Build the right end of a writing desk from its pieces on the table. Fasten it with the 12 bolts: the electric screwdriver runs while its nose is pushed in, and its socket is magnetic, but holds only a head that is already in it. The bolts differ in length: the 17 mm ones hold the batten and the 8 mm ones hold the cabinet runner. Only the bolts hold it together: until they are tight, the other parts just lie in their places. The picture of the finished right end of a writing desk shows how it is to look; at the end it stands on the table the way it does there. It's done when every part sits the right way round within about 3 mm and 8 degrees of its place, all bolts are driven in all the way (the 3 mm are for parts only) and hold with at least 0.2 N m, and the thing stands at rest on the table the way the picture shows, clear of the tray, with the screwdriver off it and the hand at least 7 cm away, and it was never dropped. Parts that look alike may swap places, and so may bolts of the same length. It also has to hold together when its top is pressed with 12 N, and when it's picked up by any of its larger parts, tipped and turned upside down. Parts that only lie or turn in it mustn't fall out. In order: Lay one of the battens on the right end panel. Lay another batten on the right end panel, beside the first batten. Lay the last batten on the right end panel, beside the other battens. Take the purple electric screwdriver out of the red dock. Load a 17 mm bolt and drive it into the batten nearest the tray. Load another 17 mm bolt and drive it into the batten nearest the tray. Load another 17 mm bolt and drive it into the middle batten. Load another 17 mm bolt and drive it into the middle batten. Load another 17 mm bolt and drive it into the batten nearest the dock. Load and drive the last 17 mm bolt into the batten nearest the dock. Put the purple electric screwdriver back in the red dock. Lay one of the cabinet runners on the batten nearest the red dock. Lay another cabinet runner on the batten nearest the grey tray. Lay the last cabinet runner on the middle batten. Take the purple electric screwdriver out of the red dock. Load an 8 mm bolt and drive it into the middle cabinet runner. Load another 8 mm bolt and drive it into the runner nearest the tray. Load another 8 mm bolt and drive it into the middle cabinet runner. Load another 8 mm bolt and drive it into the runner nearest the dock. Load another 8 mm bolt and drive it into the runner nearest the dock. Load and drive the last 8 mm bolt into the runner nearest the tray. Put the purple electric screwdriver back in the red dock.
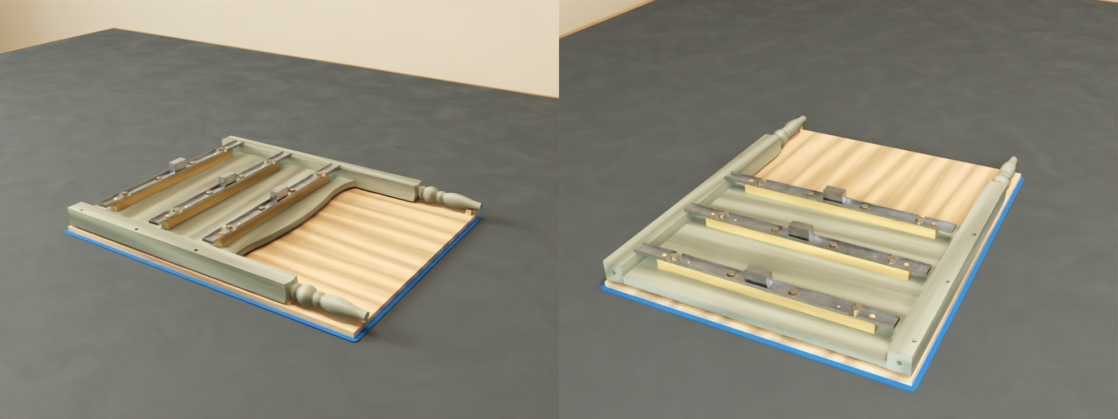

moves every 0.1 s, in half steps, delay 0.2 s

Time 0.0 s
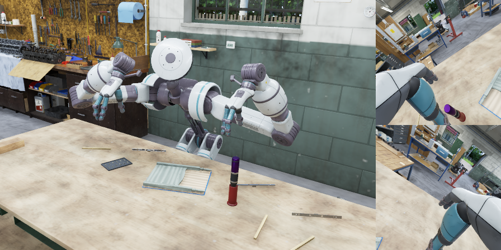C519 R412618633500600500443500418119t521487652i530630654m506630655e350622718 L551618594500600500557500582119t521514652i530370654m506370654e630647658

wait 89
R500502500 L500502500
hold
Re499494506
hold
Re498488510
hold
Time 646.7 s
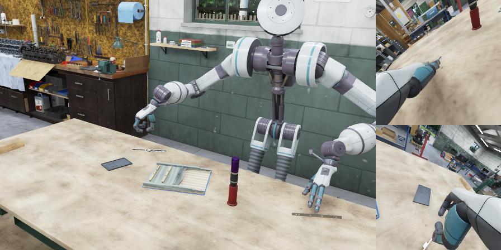C519 R440674721500600500406500465007t524538633i526578635m508554592e517633833 L658708597500600500550500587035t572372592i538323620m506310625e771627671

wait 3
L500504500
L500508500
L500508500
L500508500
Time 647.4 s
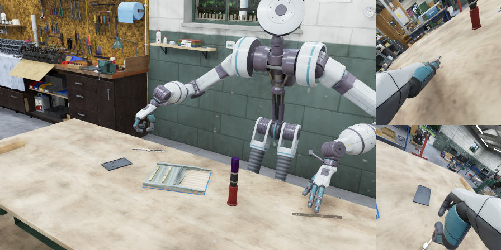C519 R440674721500600500406500465007t524538633i526578635m508554592e517633833 L658709597500600500550500587035t572372592i538323620m506310625e771627671

L500510500
L500508500
L500504500
hold
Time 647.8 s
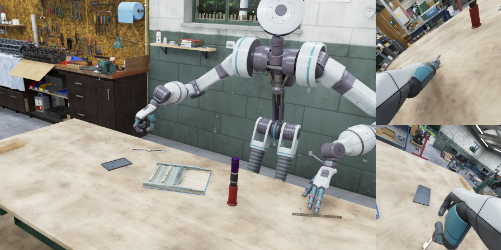C519 R440674721500600500406500465007t524538633i526578635m508554592e517633833 L658711597500600500550500587036t572372592i538323620m506309625e770628672

hold
Lm501501501
hold
L500502500
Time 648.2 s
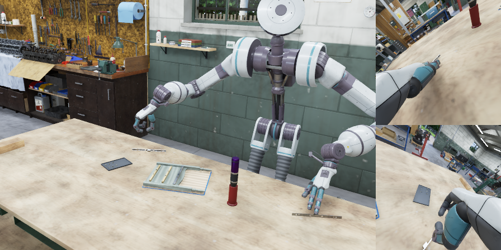C519 R440674721500600500406500465007t524538633i526578635m508554592e517633833 L658711597500600499550501587036t572372592i538323620m506309624e770628672

Lm500502502
L501502498
L501502494
L500502491m500502502
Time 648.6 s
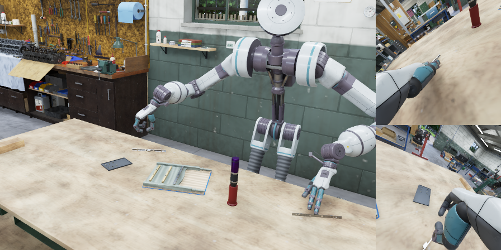C519 R440674721500600500406500465007t524538633i526578635m508554592e517633833 L658711597500600499550501587035t572372592i538323620m506310625e770628672

L499502488
L499502488m500503503
L499502488
L499502488
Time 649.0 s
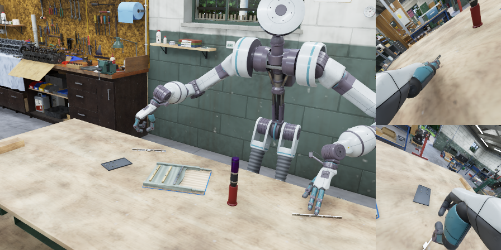C519 R440674721500600500406500465007t524538633i526578635m508554592e517633833 L658711595500600498550501587035t572372592i538323620m507310625e770629671

L499502487m500503504
L501502487m500503504
L500502489
L500502491
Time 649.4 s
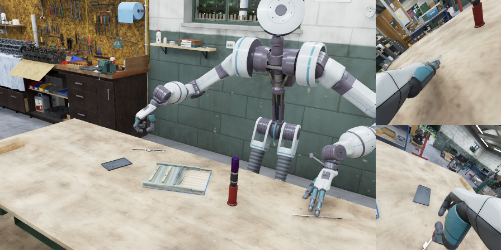C519 R440674721500600500406500465007t524538633i526578635m508554592e517633833 L658711592500600499550501587035t572372592i538323620m507311626e769629669

hold
Lm500501502
hold
Lm500501501
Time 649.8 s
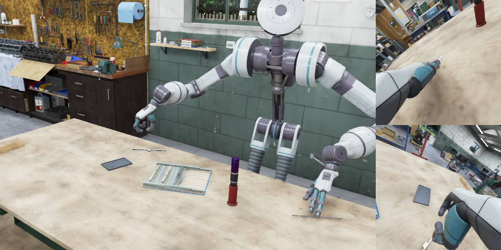C519 R440674721500600500406500465007t524538633i526578635m508554592e517633833 L658711591500600499550501587035t572372592i538323620m506311627e769629668

Lm500501500e487536534
L499498497
L501494498
L499484493500500500500
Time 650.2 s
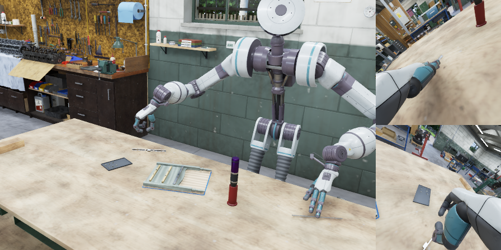C519 R440674721500600500406500465007t524538633i526578635m508554592e517633833 L657711591500600500549500587034t572372592i538323620m506311627e768631670

L500484496m500499499
L500478496
L499472497
L498476499
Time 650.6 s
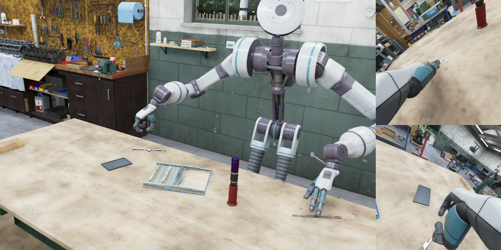C519 R440674721500600500406500465007t524538633i526578635m508554592e517633833 L657707590500600500550500587035t572372592i538323620m506311626e768631671

hold
L500498500
hold
hold
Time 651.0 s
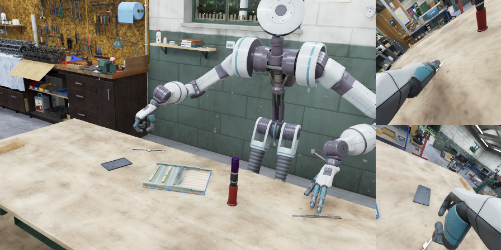C519 R440674721500600500406500465007t524538633i526578635m508554592e517633833 L657704590500600500550500587035t572372592i538323620m506311626e769630670

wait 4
L499496497
L497492492
L490486478500504500500
L483482464500508500500
L473480448500512500500
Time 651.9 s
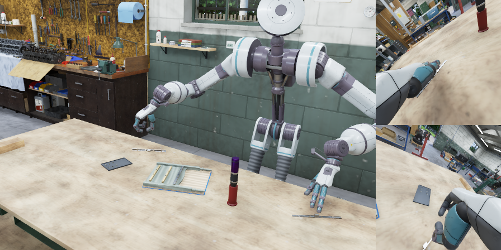C519 R440674721500600500406500465007t524538633i526578635m508554592e517633833 L657703589500600500550500587035t572372592i538323620m506311626e769630669

L465482436500516500500
L462480428502518501500
L461478425502518501500
L462480428499518502500
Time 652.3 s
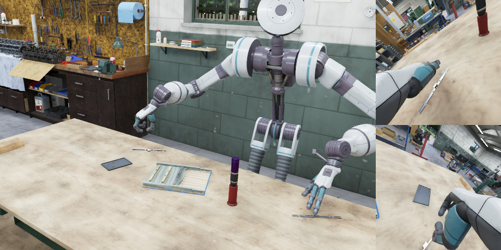C519 R440674721500600500406500465007t524538633i526578635m508554592e517633833 L650699575501600500560499580035t572372592i538323620m506311626e764626652

L464484438499516502500
L473488453499512502500
L482492468499508502500
L489496482
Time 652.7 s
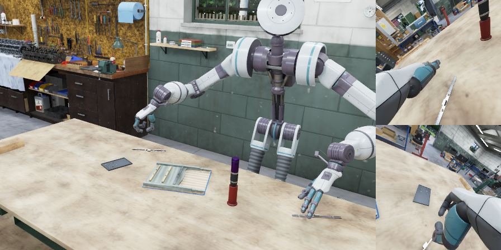C519 R440674721500600500406500465007t524538633i526578635m508554592e517633833 L643695562501600500568499573035t572372592i538323620m506311626e757625640

hold
hold
hold
hold
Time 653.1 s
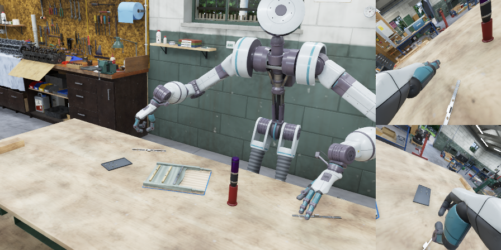C519 R440674721500600500406500465007t524538633i526578635m508554592e517633833 L641695559500600500570500572035t572372592i538323620m506311626e755625639

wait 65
Lt502501500i499501501
Lt519517510i495509510m499516514
Lt528550532i490522520m499573529
Lt508586552i487533526m501621499
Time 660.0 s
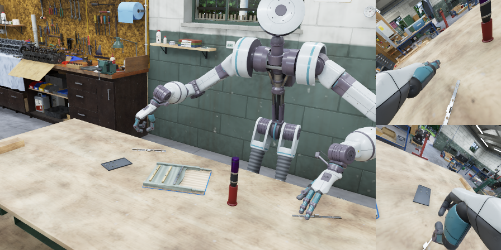C519 R440674721500600500406500465007t524538633i526578635m508554592e517633833 L641695559500600500570500572035t576375593i536325622m506314629e755625639

Lt460609554i489533521m503612456
Lt429597533i493527514m502564444
Lt441560511i497517507
Lt463530497
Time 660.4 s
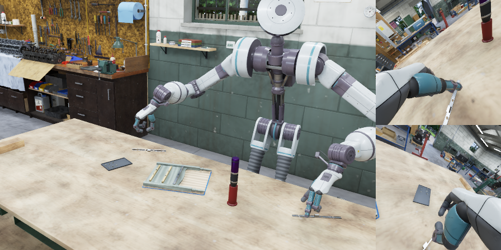C519 R440674721500600500406500465007t524538633i526578635m508554592e517633833 L641695559500600500570500572061t560483655i522362649m508442607e756625639

Lt486512497m500501493
Lt492506498
Lt496499500i500503501
L500500500500504500500t498491501i500511502
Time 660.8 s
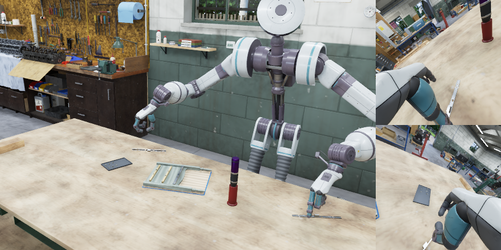C519 R440674721500600500406500465007t524538633i526578635m508554592e517633833 L641695559500600500570500572085t523514652i521370652m508445594e756625639

L503502499502510501500t499488501i500514502
L502502501502520501500t500487500i500515501
L502504501501530503500t500489500i500512500
L502504501501540503500t500489500i500511500
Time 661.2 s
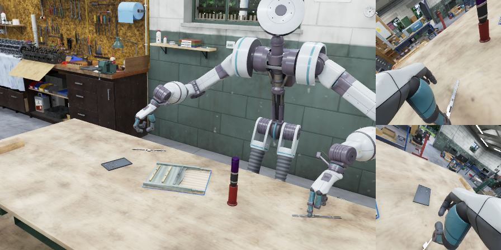C519 R440674721500600500406500465007t524538633i526578635m508554592e517633833 L642695560500600501575500566066t521502653i521385654m508446593e756623637

L503504503502548501500t500490500i500511495
L503504503502552501500t500490495i501511489
L504504502501552503500t501489488i502510484
L503504503503552503500t502490484i503509485
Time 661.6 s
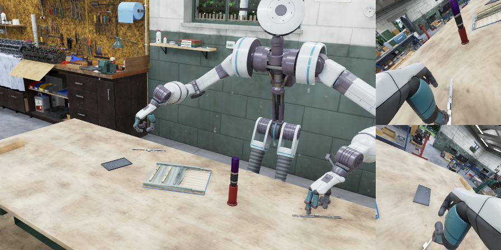C519 R440674721500600500406500465007t524538633i526578635m508554592e517633833 L642696560500600501592500538045t521489652i522400650m508446593e756616632

L503502503503552503500i502509491
L500504504503554503500t502494491i502510497
L500504504504554502500t501492495i502510500
L500504504502554501500t500490497i500505500
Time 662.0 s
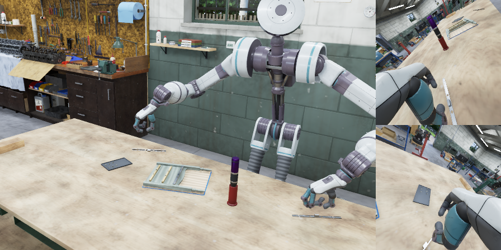C519 R440674721500600500406500465007t524538633i526578635m508554592e517633833 L643696561498600502600502506030t524479637i525411635m508446593e753617629

L501504503502554501500t500491499i501505500
L501504503502554501500t500493500i500504500
L501504503502552501500t500494500
L501504503503552499500t500501499i500503499
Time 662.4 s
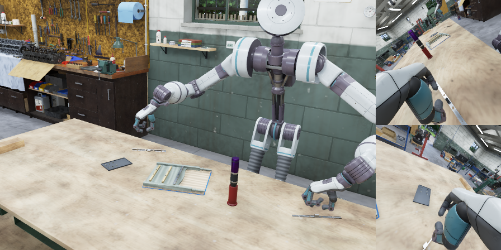C519 R440674721500600500406500465007t524538633i526578635m508554592e517633833 L643698562497600503593504462014t524467634i526420636m508446593e743624624

L500506504503554499500t501494497i502510496m501500497
L500504504503554499500t502486493i503517491m501501496
L500504504503554499500t502479491i504520489
L501504503503554499500t502485494i502510495m500500496
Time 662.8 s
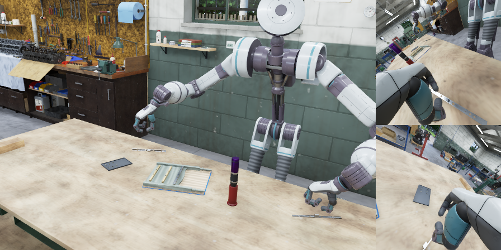C519 R440674721500600500406500465007t524538633i526578635m508554592e517633833 L643699563497600505572505430002t525461631i528430632m509446591e733628619

L501504503500552500500t498508504i497486507m500500503
L501504503500552500500t498509505i497486507m500500503
L502504505501552498500m500500503
L500508504501548498500m500499502
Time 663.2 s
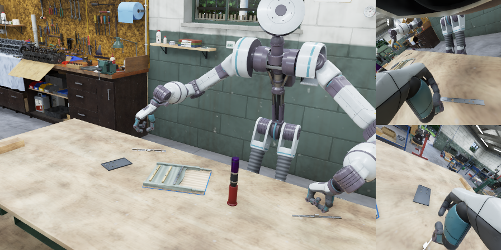C519 R440674721500600500406500465007t524538633i526578635m508554592e517633833 L644699563498600506540506409000t525457631i527427634m509447591e724629614

L500516504501540498500e468494479
L501522503501530498500t500501501e479488479
L501524503501518498500
L502524505501508498500e492496494
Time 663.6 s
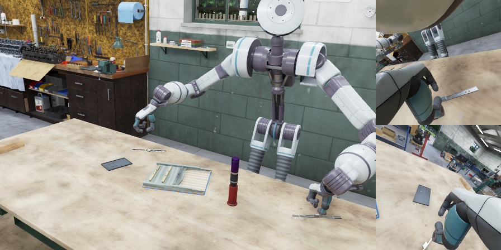C519 R439674721500600500406500465007t524538633i526578635m508554592e517633833 L644702564500600507512507401007t524462633i526422636m509446593e717628609

L501518503
L501508498
L499506502
hold
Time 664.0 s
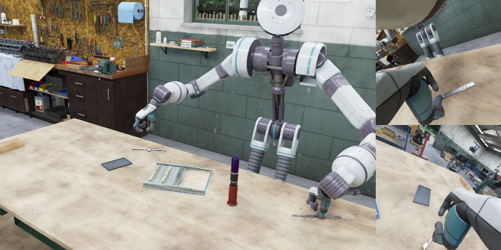C519 R440674721500600500406500465007t524538633i526578635m508554592e517633833 L644706564501600507508507401008t524462634i526422636m509446593e716628609

hold
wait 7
L500500500499502502500
L503504499
L505508498500504500500
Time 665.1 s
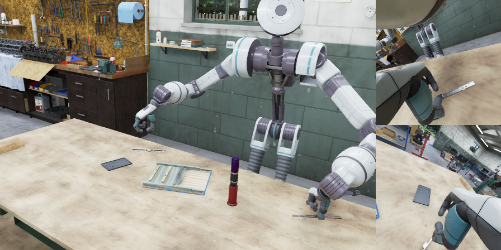C519 R440674721500600500406500465007t524538633i526578635m508554592e517633833 L644706565501600507508507401008t524462634i526422636m509446593e716628609

L505512498
L503510499
L500510500
L500510500
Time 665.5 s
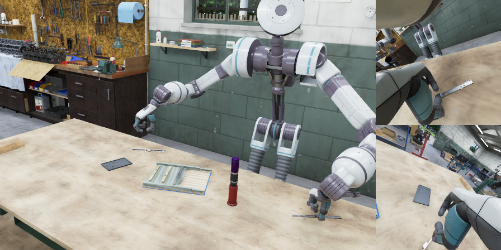C519 R440674721500600500406500465007t524538633i526578635m508554592e517633833 L645708564500600507506507400008t524462634i526422636m509446593e716628609

L500510500
L500508500
L500500500
hold
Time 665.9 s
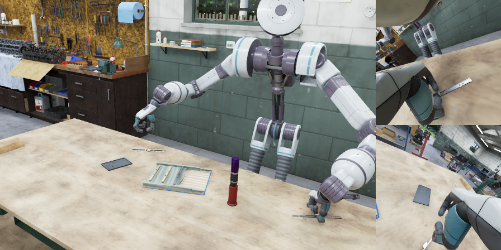C519 R440674721500600500406500465007t524538633i526578635m508554592e517633833 L645710564500600507506507400007t524462633i526422636m509446593e715629609

hold
hold
hold
hold
Lt501500500
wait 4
L499498502
hold
hold
Lt499500500i500501500
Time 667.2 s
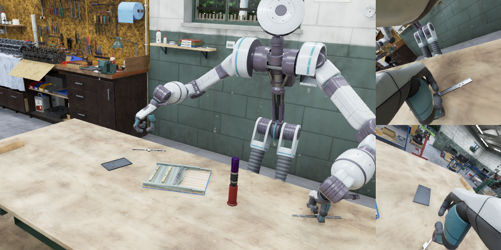C519 R440674721500600500406500465007t524538633i526578635m508554592e517633833 L645710565500600507506507400007t525462633i526422636m509446593e715629609

Lt500496500i501504500
Lt500495500i501505500
Li501505500
Lt499497500i500505500
Lt499497500i500505500
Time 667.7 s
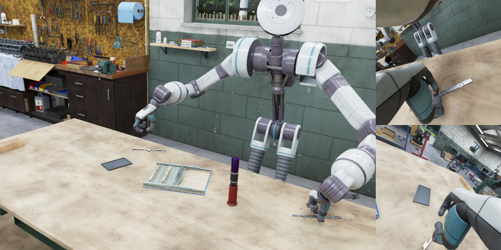C519 R440674721500600500406500465007t524538633i526578635m508554592e517633833 L645710565500600507506507400001t525458633i527427636m509446593e715629609

Lt500497500i501505500
Lt500496500i501505500
Lt501499498i501503498
Lt501495497i501505496m500500496
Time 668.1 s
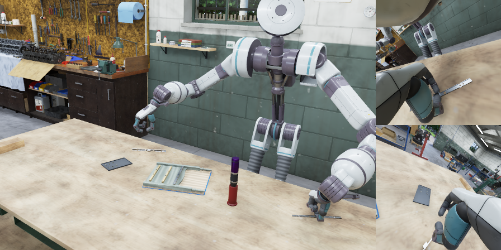C519 R440674721500600500406500465007t524538633i526578635m508554592e517633833 L645710565500600507506507400000t524456634i527430636m509446593e715629609

Lt501492495i501508494
hold
Lt501490496i501509495m500500496
Lm500500496
